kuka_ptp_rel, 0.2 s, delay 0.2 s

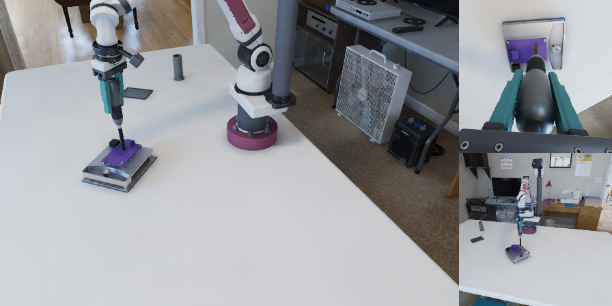R joints -8 23 91 -28 74 41, 425 34 228, 7 -10 -99, 77 64 -1, 36. Camera 478 984 721, -30 -75 -59, -93 38 0

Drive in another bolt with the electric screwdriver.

PTP_REL {A1 -0.18, A2 0.43, A3 -0.53, A4 -0.06, A5 0.14, A6 0.12}
GRIP(20.0)
